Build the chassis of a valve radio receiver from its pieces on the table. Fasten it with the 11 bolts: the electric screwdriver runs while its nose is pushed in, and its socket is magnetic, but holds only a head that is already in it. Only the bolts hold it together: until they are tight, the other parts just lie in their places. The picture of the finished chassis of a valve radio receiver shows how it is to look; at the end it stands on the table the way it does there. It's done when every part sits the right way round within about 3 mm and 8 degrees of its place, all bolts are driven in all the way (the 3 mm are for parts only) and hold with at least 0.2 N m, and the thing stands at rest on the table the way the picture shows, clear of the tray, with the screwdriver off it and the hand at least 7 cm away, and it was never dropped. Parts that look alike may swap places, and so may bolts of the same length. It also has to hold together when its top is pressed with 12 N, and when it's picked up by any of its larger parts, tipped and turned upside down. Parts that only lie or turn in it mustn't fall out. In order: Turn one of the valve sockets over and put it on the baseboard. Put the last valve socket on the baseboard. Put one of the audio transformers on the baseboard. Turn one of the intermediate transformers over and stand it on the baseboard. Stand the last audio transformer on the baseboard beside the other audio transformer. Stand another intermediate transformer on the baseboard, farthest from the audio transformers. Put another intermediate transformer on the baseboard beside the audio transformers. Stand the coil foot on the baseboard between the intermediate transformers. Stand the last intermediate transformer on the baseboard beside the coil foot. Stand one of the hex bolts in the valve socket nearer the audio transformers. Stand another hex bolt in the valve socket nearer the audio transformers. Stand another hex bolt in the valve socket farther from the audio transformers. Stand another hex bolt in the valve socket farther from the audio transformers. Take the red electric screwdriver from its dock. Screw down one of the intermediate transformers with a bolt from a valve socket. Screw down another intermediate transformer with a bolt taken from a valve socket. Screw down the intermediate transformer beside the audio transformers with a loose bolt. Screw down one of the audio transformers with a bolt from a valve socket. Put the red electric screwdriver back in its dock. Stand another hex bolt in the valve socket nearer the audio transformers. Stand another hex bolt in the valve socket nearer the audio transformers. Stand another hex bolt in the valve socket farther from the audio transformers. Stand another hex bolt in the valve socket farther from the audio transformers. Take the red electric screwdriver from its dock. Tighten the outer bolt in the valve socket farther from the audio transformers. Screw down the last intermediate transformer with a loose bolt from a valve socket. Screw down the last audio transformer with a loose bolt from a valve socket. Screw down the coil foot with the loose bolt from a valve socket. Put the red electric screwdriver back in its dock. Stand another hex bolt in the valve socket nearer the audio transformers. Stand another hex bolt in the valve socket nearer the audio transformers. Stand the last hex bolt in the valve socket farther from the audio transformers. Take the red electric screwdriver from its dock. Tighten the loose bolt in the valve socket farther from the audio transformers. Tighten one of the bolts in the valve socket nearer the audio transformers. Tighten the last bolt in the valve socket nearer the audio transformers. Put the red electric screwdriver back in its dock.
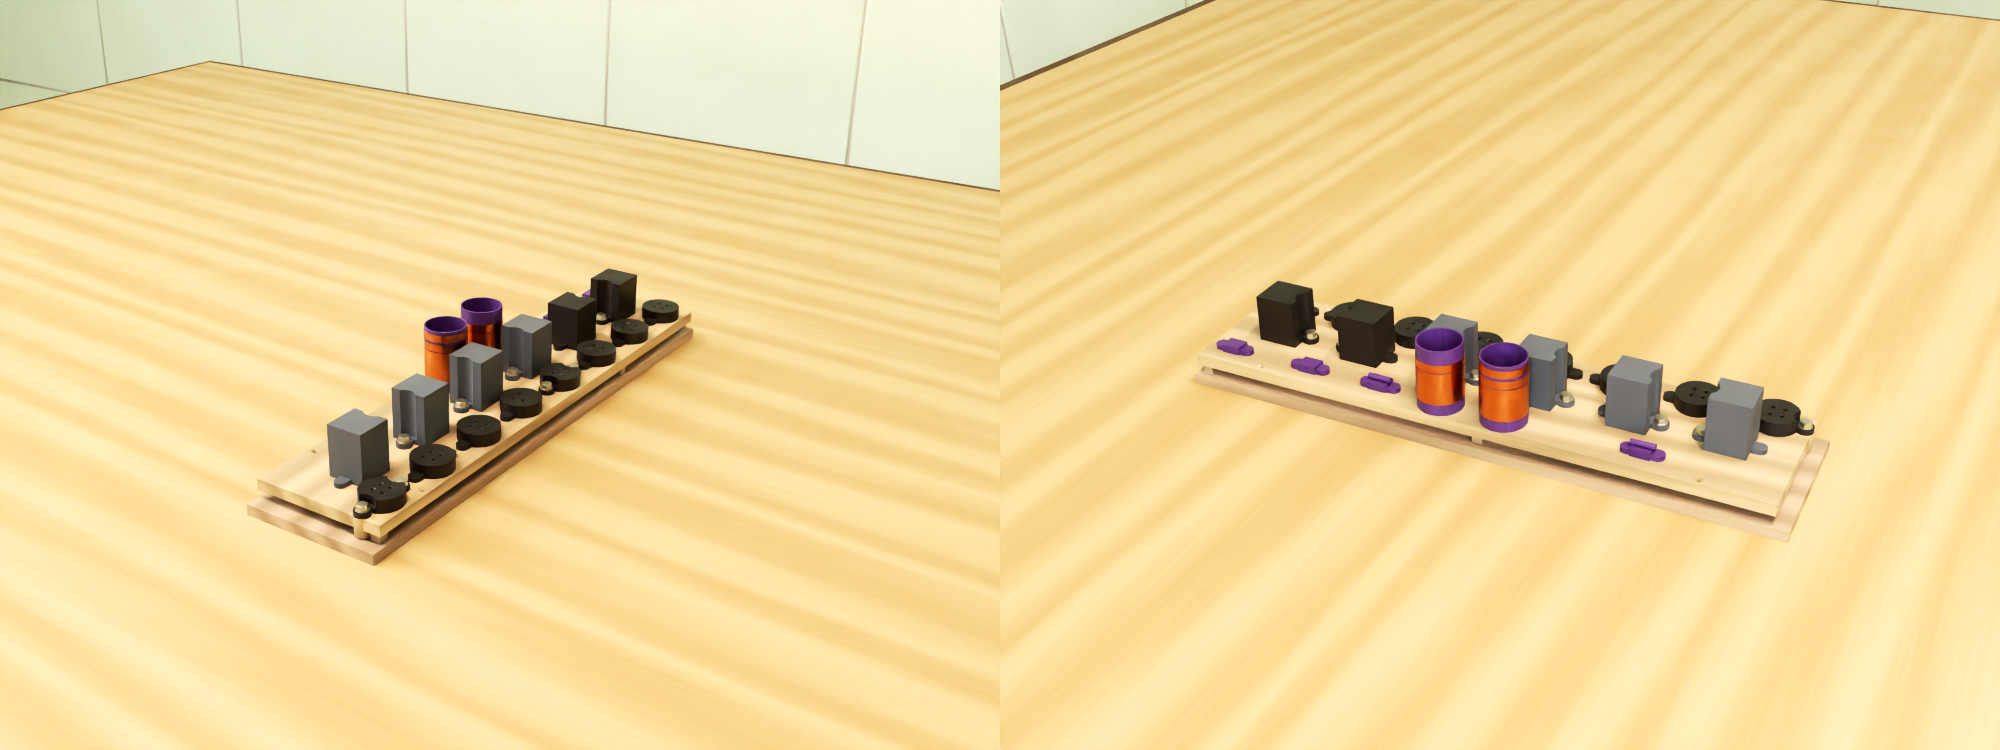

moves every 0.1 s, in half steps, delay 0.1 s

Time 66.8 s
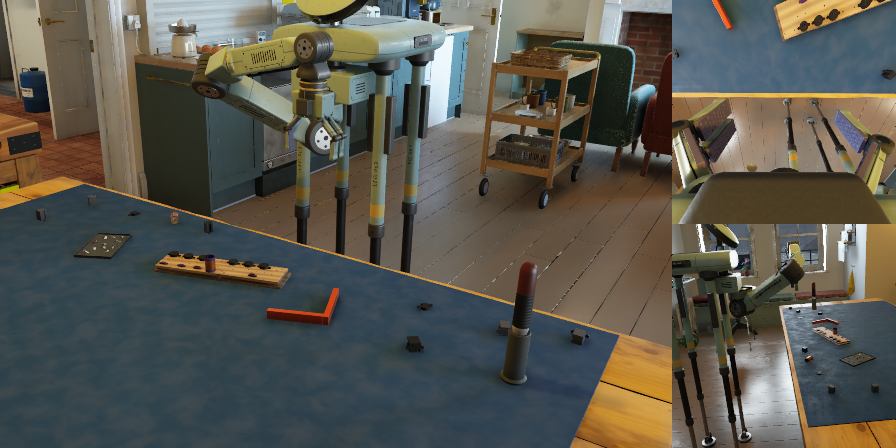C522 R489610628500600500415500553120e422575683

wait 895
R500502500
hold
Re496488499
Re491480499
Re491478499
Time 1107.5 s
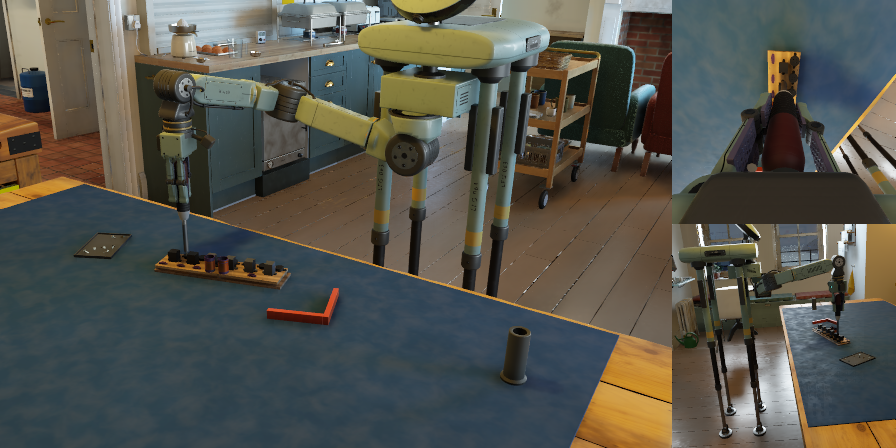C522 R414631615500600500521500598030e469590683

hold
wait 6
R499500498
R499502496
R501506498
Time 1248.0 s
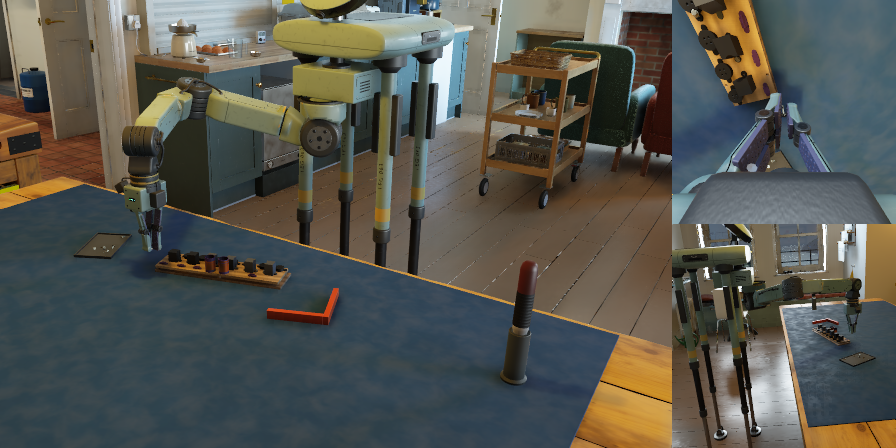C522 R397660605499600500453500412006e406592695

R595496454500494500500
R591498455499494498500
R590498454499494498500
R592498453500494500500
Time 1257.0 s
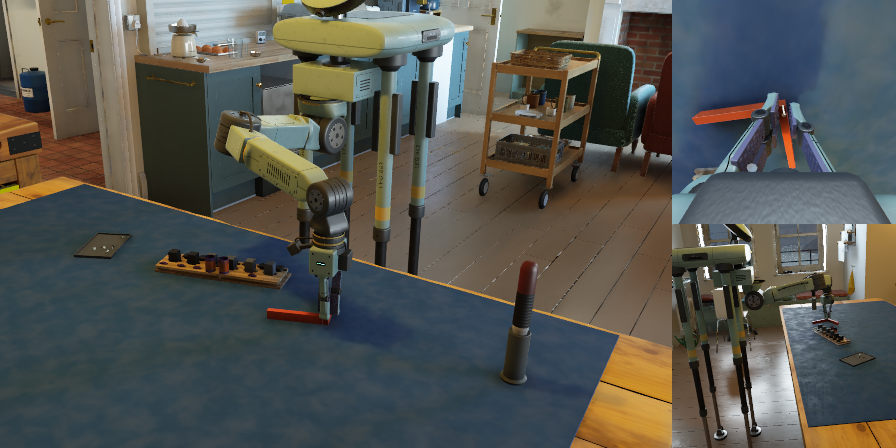C522 R500670551500600500469500405013e446598623

R497494497500444500500
R496502495500424500500
R498500492500414500500
R500498492500410500500
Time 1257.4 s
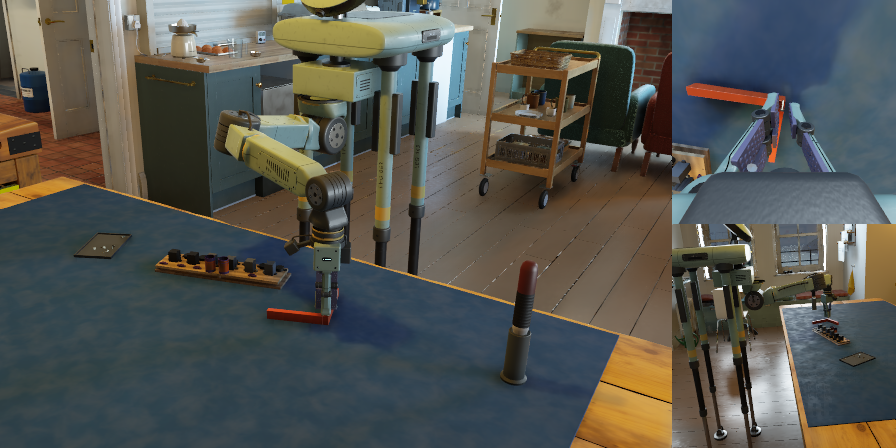C522 R499668551500600500507500400013e446598623

R500500494500408500500
R501500496500410500500
R503500497500410500500
R504500499500408500500
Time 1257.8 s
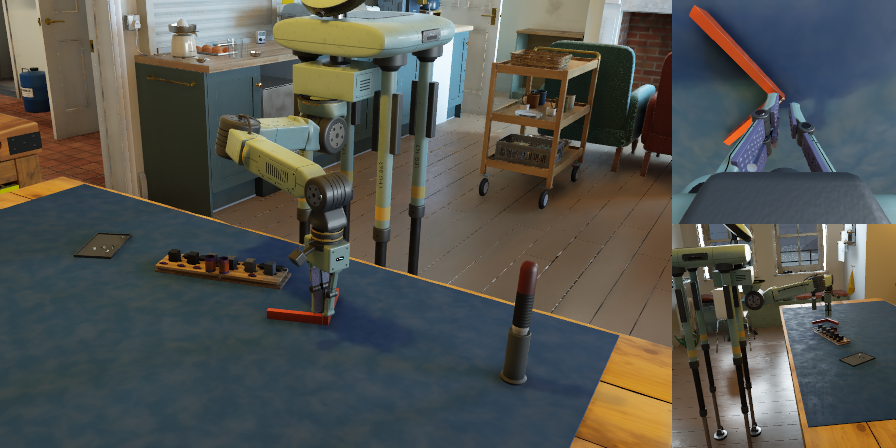C522 R499667549500600500569500427013e446600622

R504500499500408500500
R504500499500408500500
R504500499500408500500
R504500501500408500500
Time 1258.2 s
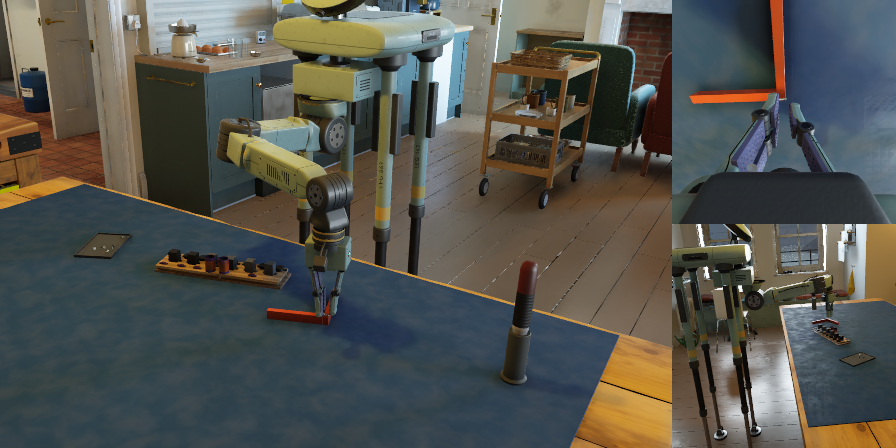C522 R500667549500600500599500488013e446602622

R503500503498408501500
R504500505498408501500
R504500505500408500500e496514501
R502500506502408499500
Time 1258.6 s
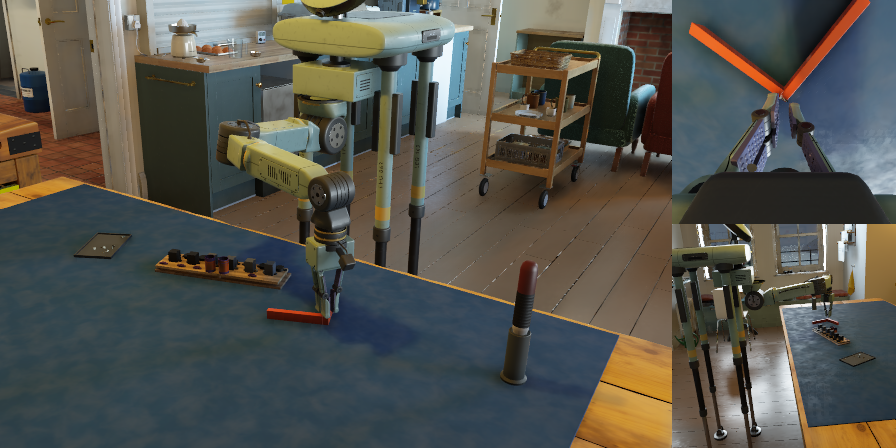C522 R501667549500600499584501554013e446603622

R500502506500412500500
R500500506496422495500
R497500505496434487500
R495502504492460467500
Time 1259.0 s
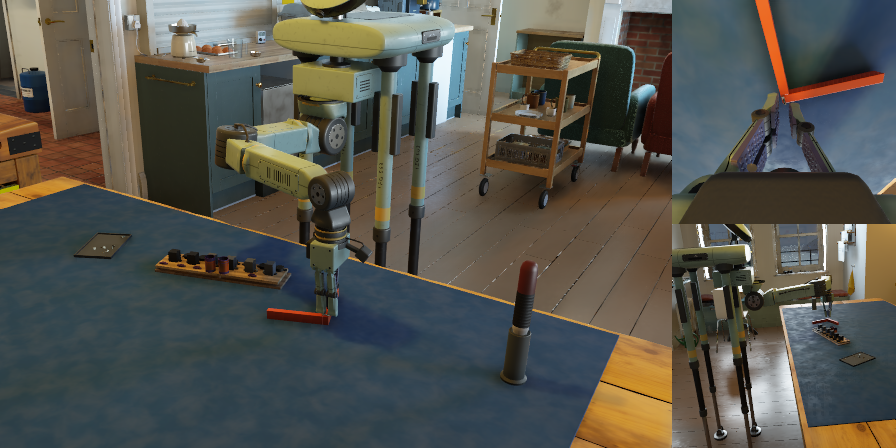C522 R501667551502600499533500594013e444606623

R492504502490486447500
R488504502491498436500
R487502500490502434500
R490504501489502436500
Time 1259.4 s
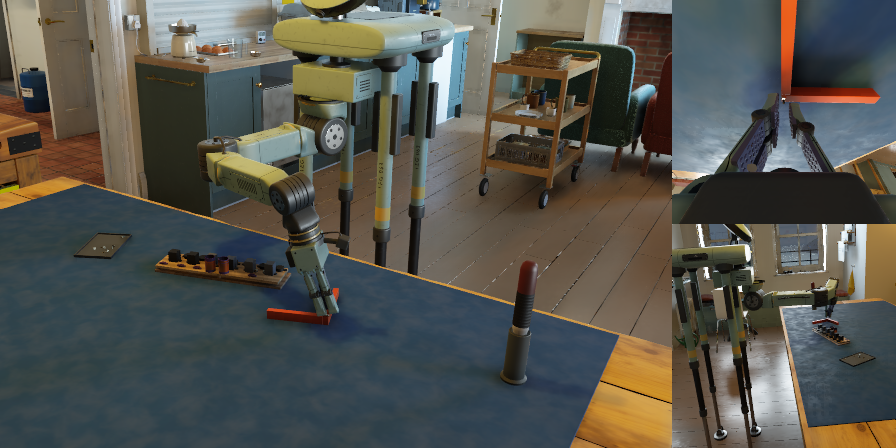C522 R499668551536593494515500599013e431618632

R489506504488500435500
R489508504491500436500
R490510501492500440500
R494508502494500454500
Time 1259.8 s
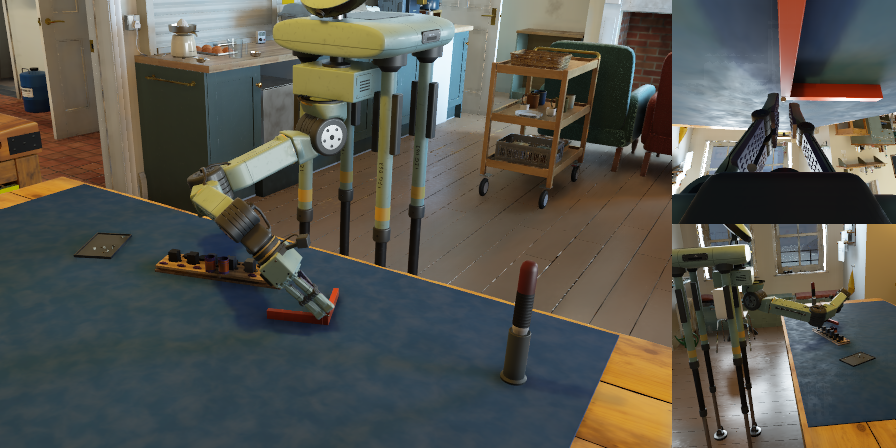C522 R497669552575565488516500599013e425641645

R497506503494500468500
R498504501497500484500
hold
hold
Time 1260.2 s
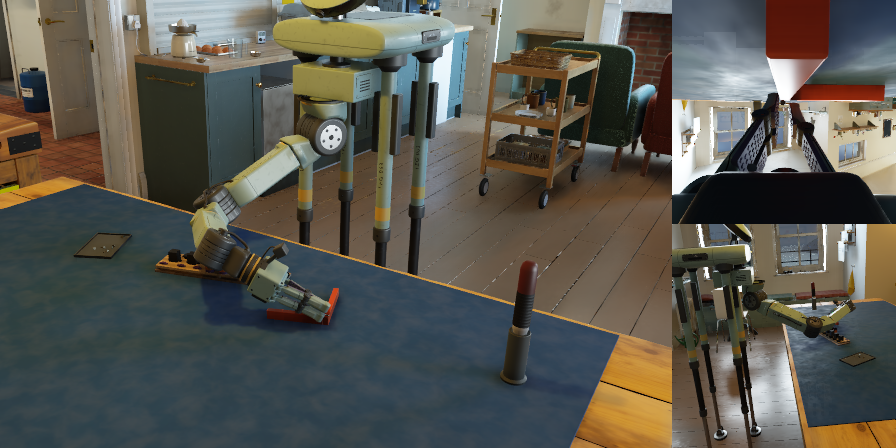C522 R496670552589544485516500599013e427654650

hold
hold
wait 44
R501504498
R501506498
